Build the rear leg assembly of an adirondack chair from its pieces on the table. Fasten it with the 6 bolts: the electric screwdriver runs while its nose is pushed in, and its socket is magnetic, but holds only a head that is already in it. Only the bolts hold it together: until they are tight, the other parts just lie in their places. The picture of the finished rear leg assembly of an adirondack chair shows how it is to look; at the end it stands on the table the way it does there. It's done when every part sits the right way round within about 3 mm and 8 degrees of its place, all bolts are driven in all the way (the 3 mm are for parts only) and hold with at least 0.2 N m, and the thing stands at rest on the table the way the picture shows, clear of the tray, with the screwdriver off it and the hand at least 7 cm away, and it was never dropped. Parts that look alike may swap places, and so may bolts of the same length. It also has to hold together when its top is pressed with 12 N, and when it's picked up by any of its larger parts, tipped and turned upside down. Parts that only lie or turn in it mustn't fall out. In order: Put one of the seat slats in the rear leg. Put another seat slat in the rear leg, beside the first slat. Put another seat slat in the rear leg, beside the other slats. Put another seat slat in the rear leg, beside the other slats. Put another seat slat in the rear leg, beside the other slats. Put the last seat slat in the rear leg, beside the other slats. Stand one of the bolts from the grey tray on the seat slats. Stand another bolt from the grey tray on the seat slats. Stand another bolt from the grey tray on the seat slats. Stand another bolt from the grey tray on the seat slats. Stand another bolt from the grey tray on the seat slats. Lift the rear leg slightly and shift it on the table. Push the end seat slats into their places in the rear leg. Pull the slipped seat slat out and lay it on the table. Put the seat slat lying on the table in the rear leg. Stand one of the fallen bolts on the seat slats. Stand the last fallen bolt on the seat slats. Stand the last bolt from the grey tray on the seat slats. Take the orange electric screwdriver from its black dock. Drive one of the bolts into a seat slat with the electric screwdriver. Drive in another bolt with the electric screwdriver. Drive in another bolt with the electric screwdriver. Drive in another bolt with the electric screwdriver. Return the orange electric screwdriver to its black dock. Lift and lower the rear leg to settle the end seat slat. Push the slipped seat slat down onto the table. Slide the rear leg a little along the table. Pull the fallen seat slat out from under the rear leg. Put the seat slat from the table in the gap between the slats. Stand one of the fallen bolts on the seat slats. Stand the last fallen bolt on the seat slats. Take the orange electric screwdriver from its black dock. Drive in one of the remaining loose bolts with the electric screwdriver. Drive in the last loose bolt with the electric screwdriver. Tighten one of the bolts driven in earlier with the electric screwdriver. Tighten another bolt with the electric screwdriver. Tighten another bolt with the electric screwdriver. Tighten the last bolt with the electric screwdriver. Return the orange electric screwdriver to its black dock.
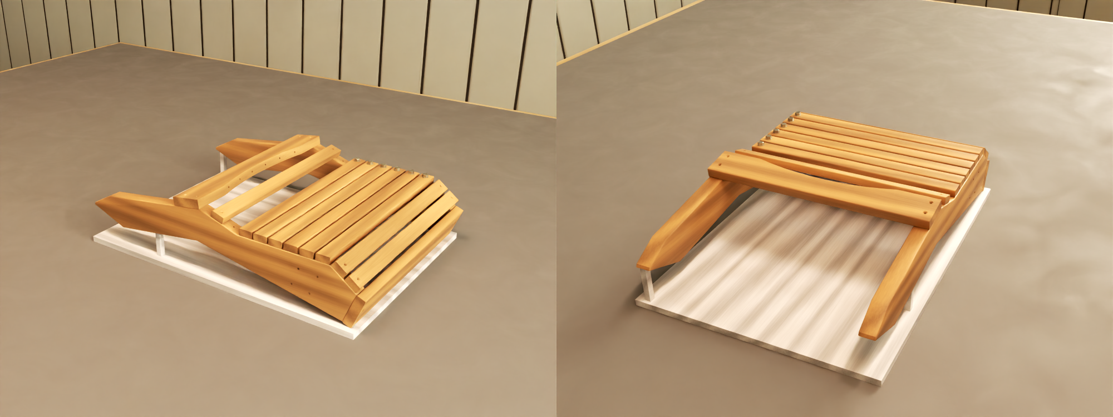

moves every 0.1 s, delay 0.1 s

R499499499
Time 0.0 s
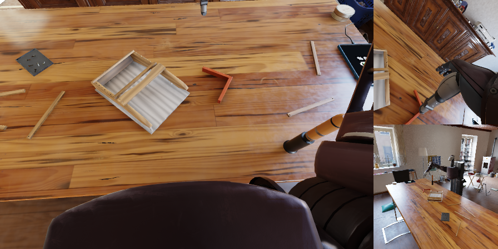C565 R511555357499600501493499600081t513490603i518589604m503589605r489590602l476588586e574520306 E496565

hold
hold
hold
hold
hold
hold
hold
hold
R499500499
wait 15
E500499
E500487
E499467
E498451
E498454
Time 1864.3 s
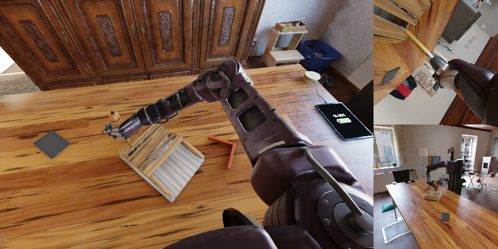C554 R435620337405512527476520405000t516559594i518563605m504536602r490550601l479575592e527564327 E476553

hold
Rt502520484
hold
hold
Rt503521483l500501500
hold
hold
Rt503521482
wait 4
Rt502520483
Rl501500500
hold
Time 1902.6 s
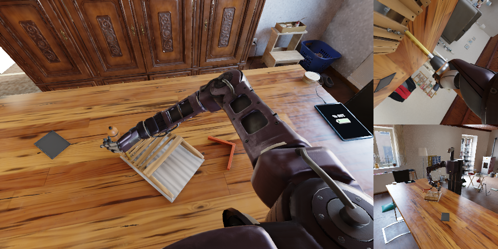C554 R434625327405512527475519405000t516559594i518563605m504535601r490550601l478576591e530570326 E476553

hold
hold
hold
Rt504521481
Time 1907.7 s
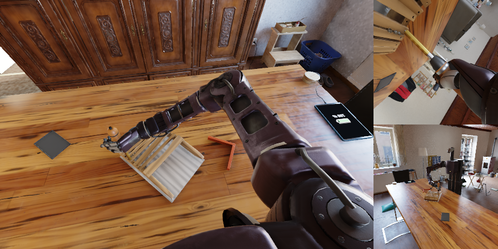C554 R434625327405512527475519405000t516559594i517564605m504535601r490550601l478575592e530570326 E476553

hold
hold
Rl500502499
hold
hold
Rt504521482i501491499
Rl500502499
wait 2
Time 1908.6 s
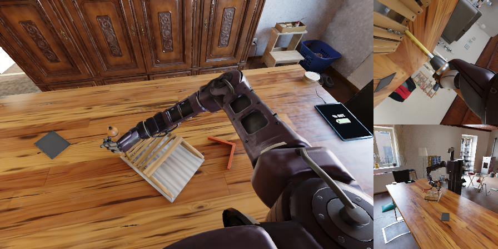C554 R434625327405512527475519405000t516559594i518563605m504535601r490550601l478575591e530570326 E476553

Rl501502499
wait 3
R500502499
R500503498
hold
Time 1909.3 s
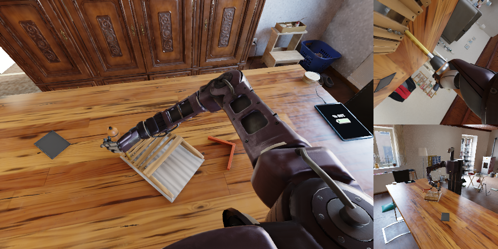C554 R434625327405512527475519405000t516559594i518563605m504535601r490550601l479575592e530570326 E476553

hold
hold
hold
hold
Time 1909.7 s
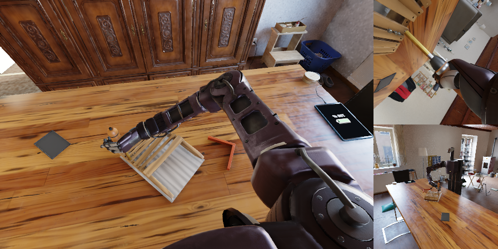C554 R434625326404512527476519405000t516559594i518563605m504535601r490550601l479575592e530570326 E476553

hold
hold
hold
hold
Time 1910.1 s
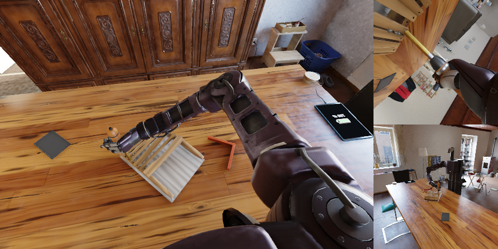C554 R434625326404512527476520405000t516559594i518563605m504535601r490550601l479575591e530570326 E476553

hold
hold
hold
hold
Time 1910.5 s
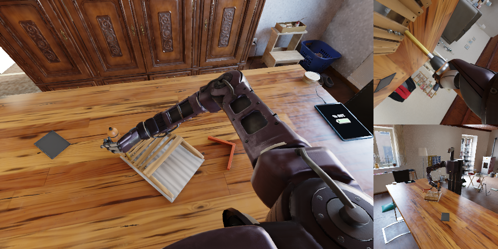C554 R434625326404512527476520405000t516559594i518563605m504535601r490550601l479575591e530570326 E476553

hold
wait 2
R500501499
R500499499
R500498500
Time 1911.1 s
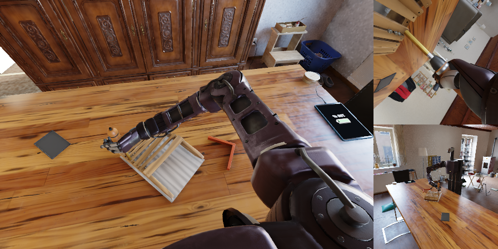C554 R434625326404512527476520405000t516559594i518563605m504535601r490550601l478576591e530570326 E476553

R500497500
R500496499l501502499
R500495499
R500494498
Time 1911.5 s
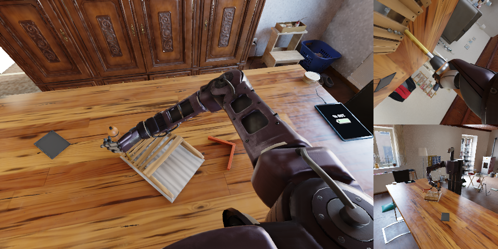C554 R435625326405512527475520405000t516559594i518563605m504535601r490550601l479576591e531570326 E476553

R500495498
hold
R499498499t503521481
R499499499
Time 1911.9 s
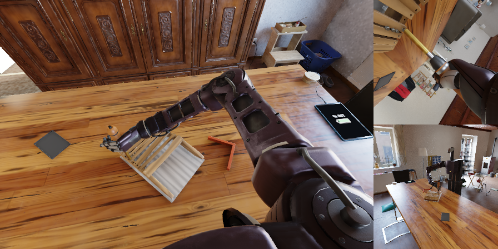C554 R435623326404511527475519405000t516559594i518563605m504535601r490550601l479576591e531569326 E476553

hold
Rt503520482i499491499
hold
hold
Rl500502499
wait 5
R500498499
R500497501
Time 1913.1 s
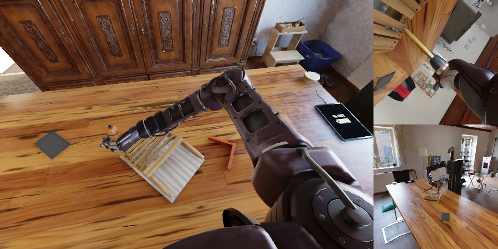C554 R434623327404511527475519405000t516560594i518564605m504535601r490550601l479575591e531569326 E476553

R503496507
R506496513t503520483
R507498515
R506500514
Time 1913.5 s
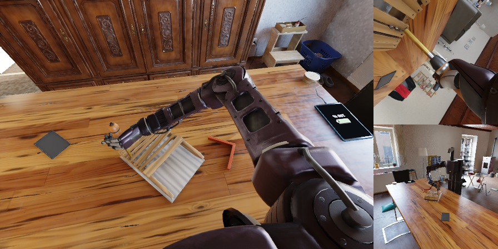C554 R436622329404511527475519405000t516560594i518564605m504535601r490550601l479575591e531568326 E476553

R503502508
hold
R500500499
hold
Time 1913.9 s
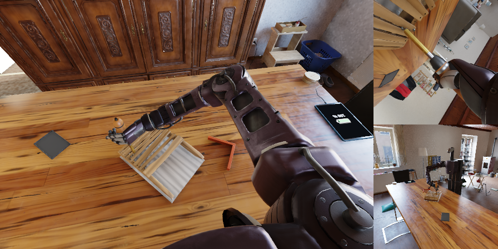C554 R437623334404511527475519405000t516559594i518564605m504535601r490550601l479576591e531567326 E476553

R500499499
hold
hold
hold
hold
hold
hold
hold
hold
Rt502521482
hold
hold
hold
hold
Rt503521482
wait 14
Rt503521481
hold
hold
Rt503520482
hold
hold
hold
hold
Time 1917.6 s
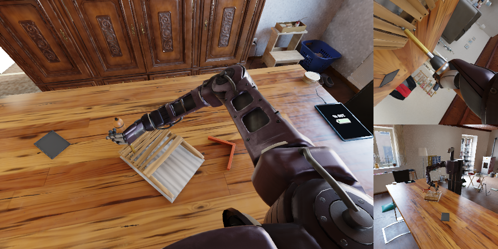C554 R438623334404511527475519405000t516560594i518564605m504535601r490550601l478576591e531567326 E476553

hold
hold
hold
hold
hold
Rt503520483
hold
hold
hold
hold
hold
hold
hold
Rt503521482
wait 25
Rt503521481
hold
hold
hold
Rt502520482
hold
hold
hold
hold
hold
hold
hold
hold
hold
R499500498
R499502498t503520483
R499503499
R499502499
hold
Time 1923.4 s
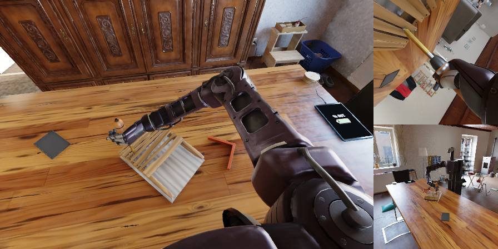C554 R437624334404511527475519405000t516559594i518564605m504535601r490550601l478576591e531568326 E476553

R500501498t503521482
hold
R500501499
R500501499
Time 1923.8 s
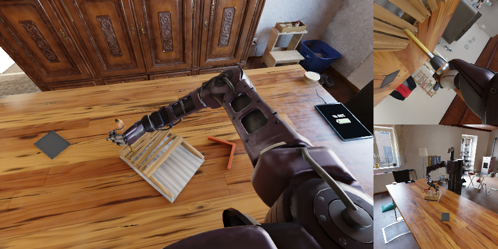C554 R437625333404511527475519405000t516559594i518564605m504535601r490550601l478576591e530569326 E476553

R499502499
R500503499
R500503499
R500503499500500500500
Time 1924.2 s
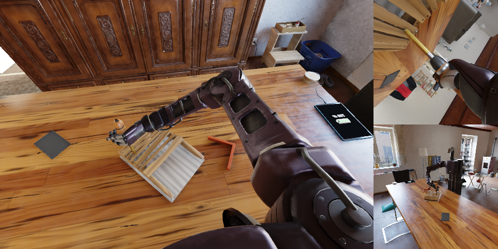C554 R437625334404512527475519405000t516559594i518564605m504535601r490550601l478577591e530569326 E476553

R500503499l500502499
R500504499
hold
R500504499
Rl500502499
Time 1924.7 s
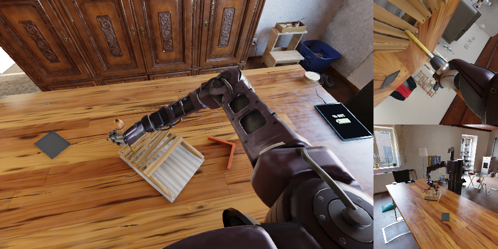C554 R437626334404512527475519405000t516559594i518564605m504535601r490550601l478576591e529569326 E476553

hold
hold
Rl500502499
R500501499
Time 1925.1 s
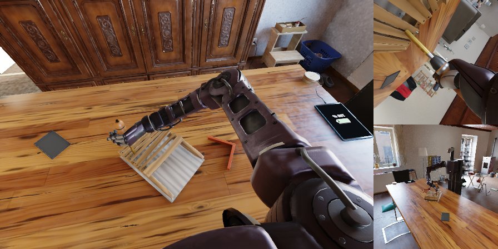C554 R437626334404512527475519405000t516559594i518564605m504535601r490550601l478575591e529569326 E476553

R500500498t503521481
R500499499
R500498499
R500497499t503520482
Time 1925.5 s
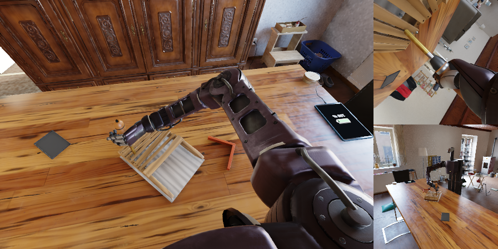C554 R437625334404512527475519405000t516560594i518564605m504535601r490550601l478575592e530569326 E476553

R500495499
R500493499
R499492499
R499492499
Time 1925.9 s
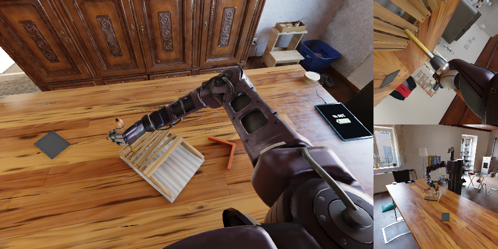C554 R437624334404511527475519405000t516560594i518564605m504535601r490550601l478575592e530568326 E476553

R499492498
R500493498
R499493498t502520483
hold
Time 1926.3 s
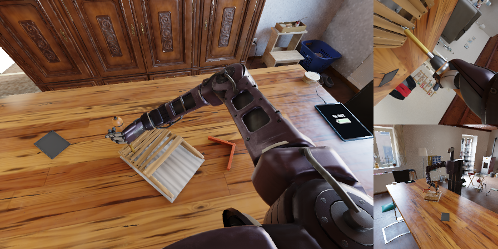C554 R437622334404511527475519405000t516560594i518564605m504535601r490550601l478575591e531566327 E476553

R500496498
hold
hold
hold
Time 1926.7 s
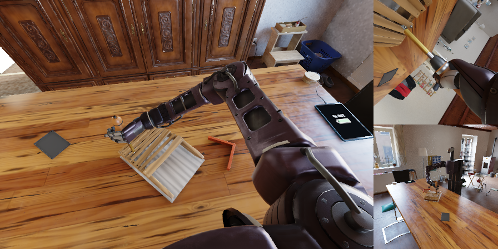C554 R437620334404511527475519405000t516559594i518564605m504535601r490550601l478576591e532565327 E476553

Rl501502499
hold
hold
hold
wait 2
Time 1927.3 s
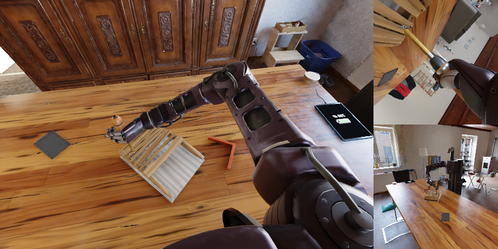C554 R437620334404511527475519405000t516559594i518564605m504535601r490550601l479575591e531565327 E476553

hold
Rt503521482
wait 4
Rl500502499
hold
hold
hold
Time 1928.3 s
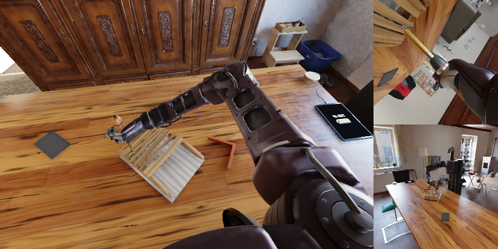C554 R437620334404511527475519405000t516559594i518564605m504535601r490550601l479575591e531565327 E476553

hold
hold
hold
hold
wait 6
